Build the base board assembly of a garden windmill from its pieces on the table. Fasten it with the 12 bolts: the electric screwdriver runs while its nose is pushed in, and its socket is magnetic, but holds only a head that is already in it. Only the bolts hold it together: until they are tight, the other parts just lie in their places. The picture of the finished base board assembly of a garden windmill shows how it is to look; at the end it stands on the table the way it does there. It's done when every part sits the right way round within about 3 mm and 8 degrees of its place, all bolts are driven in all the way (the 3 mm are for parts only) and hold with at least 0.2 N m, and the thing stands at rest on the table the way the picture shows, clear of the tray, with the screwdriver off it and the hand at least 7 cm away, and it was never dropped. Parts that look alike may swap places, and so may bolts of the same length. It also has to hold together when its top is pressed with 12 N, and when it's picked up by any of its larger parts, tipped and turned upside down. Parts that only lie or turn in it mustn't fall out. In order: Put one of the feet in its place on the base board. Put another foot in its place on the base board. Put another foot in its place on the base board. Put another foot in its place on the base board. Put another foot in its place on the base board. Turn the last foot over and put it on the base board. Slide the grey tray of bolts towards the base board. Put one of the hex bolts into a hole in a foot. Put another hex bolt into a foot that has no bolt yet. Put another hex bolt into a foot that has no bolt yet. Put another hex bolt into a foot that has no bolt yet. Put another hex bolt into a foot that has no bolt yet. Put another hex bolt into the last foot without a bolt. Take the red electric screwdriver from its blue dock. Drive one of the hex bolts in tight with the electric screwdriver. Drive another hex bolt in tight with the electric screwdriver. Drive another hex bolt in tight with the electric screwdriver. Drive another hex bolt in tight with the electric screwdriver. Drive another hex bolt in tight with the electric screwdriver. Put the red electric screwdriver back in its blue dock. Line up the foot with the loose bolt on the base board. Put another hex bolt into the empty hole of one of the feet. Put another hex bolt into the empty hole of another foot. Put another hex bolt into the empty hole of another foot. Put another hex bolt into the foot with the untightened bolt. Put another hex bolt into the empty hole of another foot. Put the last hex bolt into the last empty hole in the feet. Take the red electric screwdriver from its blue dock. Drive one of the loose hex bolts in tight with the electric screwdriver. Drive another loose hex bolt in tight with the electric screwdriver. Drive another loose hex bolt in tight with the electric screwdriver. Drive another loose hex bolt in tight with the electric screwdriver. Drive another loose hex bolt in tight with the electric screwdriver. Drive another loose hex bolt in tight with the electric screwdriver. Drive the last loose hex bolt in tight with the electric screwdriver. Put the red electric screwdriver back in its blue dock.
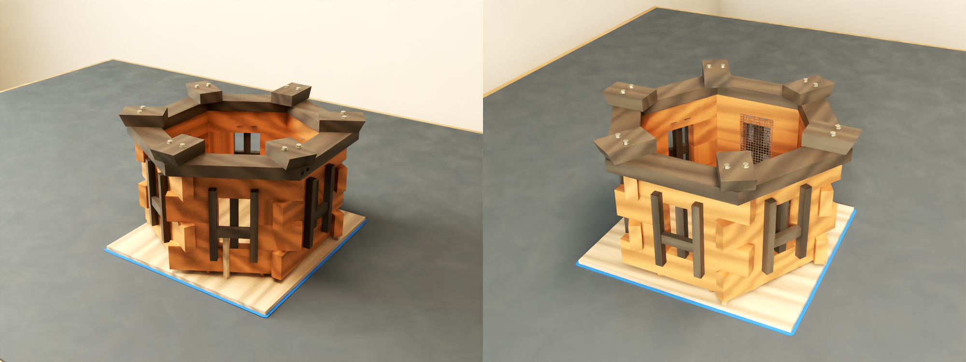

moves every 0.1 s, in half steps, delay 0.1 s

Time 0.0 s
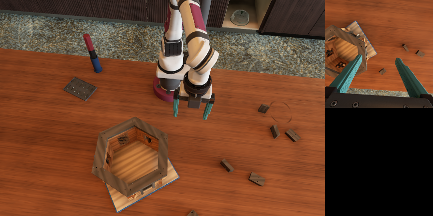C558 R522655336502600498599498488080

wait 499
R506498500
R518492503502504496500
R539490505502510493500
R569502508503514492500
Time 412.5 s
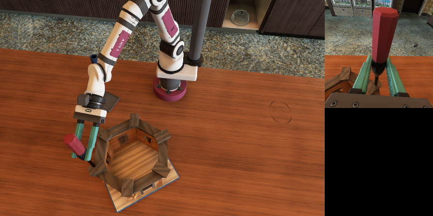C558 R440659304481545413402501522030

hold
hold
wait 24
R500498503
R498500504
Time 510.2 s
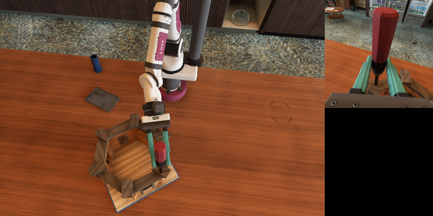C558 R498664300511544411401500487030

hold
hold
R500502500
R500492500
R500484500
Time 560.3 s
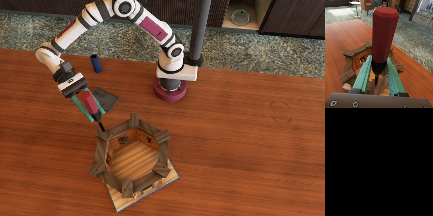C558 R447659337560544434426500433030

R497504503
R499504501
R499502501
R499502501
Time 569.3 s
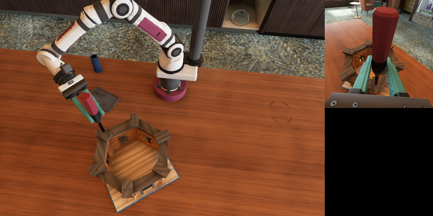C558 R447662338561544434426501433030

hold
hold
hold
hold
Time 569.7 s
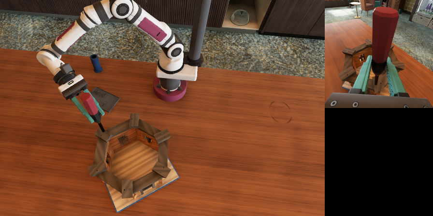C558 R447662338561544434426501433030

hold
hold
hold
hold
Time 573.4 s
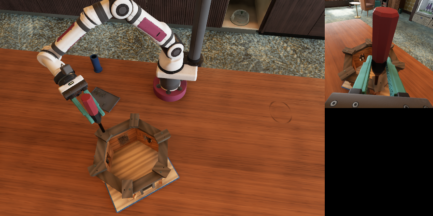C558 R447663338561544434426501433030

hold
R500506500
hold
hold
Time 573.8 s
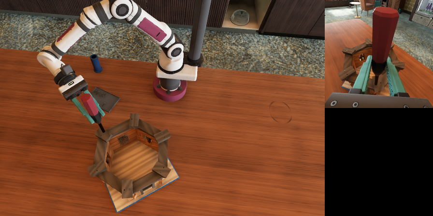C558 R447663338561544434426501433030

R500506500
hold
hold
hold
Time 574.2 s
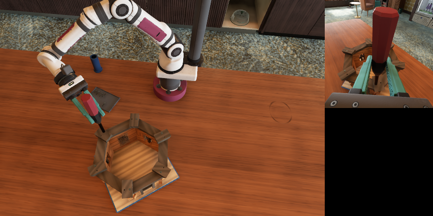C558 R447663338561544434426501433030

R500506500
hold
hold
hold
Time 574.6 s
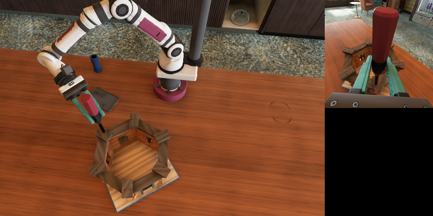C558 R447663338561544434426501433030

R500506500
hold
hold
R500506500
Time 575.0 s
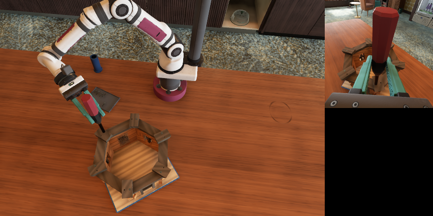C558 R447663338561544434426501433030

hold
hold
R500506500
hold
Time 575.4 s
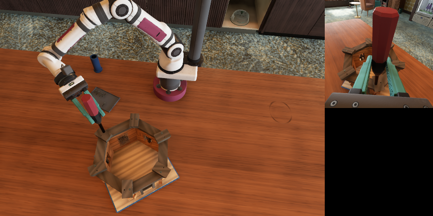C558 R447664338561544434426501433030

R500506500
hold
hold
R500506500
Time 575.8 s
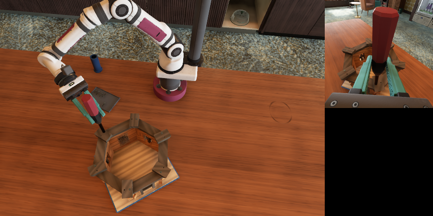C558 R447664338561544434426501433030

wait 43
R500502500
R500492500
R500482503500502503500
R497476508500506503500
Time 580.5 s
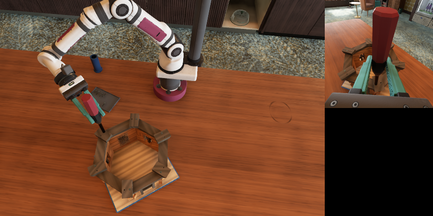C558 R447663338561544434426501433030

R488470529500510500500
R481474557499516499500
R474484579500520500500
R469494592501520499500
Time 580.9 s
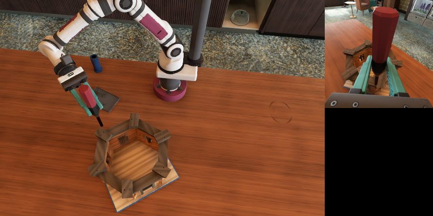C558 R444658344555544429421500439030

R467502599501518499500
R466506600501520499500
R466510600501520499500
R469510600500520500500
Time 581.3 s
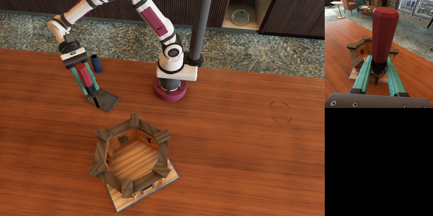C558 R437658367542544420411500454030

R469512600501520501500
R467514599503522500500
R467518599501522499500
R470518599501524499500
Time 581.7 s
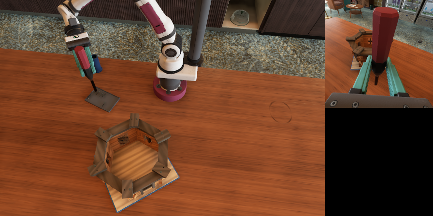C558 R431660386530544415406500466030

R469518597501524501500
R467520599501522501500
R467520599501522499500
R467522601501522499500
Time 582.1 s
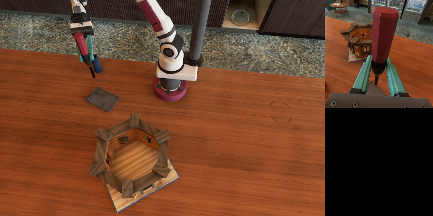C558 R424664406515544411401500483030

R467524601500522500500
R467524599500522500500
R467528599501524501500
R470530599503524500500
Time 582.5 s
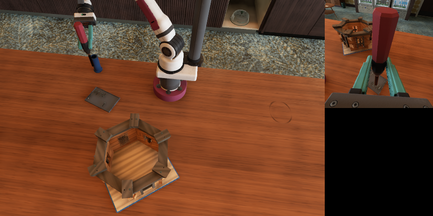C558 R418669427501543410400500498030

R472532597501522499500
R472534592500522500500
R476538572501520501500
R485542546501516501500
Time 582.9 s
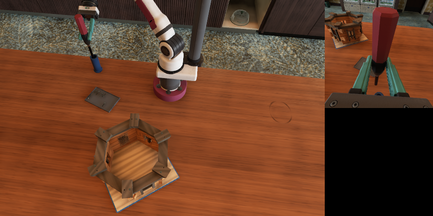C558 R412675448488544411401501514030

R492544524501510501500
R495544510500506500500
R498542504
R500540500
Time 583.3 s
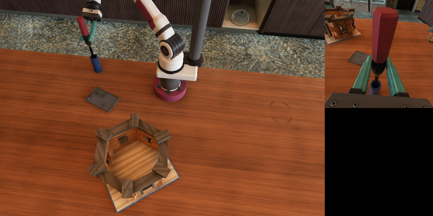C558 R410685454480544412402500522030

R500538500
R499540501
R499540501
R500540500
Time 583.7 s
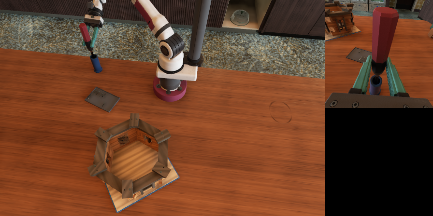C558 R409693454480544412403500522030

R501538499
R501538501
R501534501
R500526500
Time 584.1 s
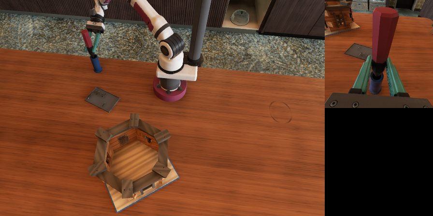C558 R410702454480544412402500522030

R500518500
R499512501
hold
hold
